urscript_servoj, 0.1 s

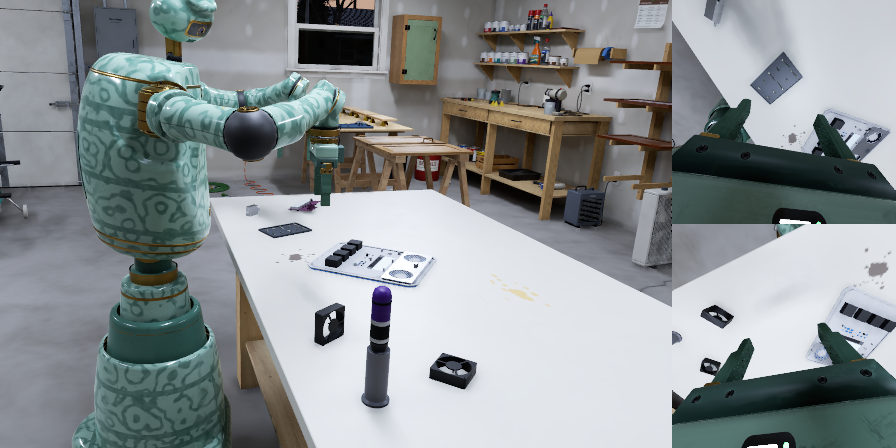R joints 93 62 -77 122 134 -121 102, 412 -269 252, 0 0 -100, 1 100 0, 90. L joints 80 60 -62 122 137 -133 -7, 410 272 250, 0 0 -100, 90 -44 0, 88. Torso joints 310. Base. Camera 206 -1513 557, 18 94 -28, 98 -18 4
servoj([1.6213, 1.0768, -1.3515, 2.1223, 2.3367, -2.1155, 1.7743]) # right
rq_move(47) # right
servoj([1.3963, 1.0408, -1.0863, 2.1359, 2.3929, -2.3162, -0.1259]) # left
rq_move(50) # left
set_torso([0.310])
set_base([0.000, 0.000, 0.0000])

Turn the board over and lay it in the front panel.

servoj([1.6277, 1.0701, -1.3549, 2.1267, 2.3407, -2.1187, 1.7877]) # right
servoj([1.3886, 1.0505, -1.0791, 2.1384, 2.3898, -2.3119, -0.1368]) # left
set_base([0.000, 0.009, 0.0036])
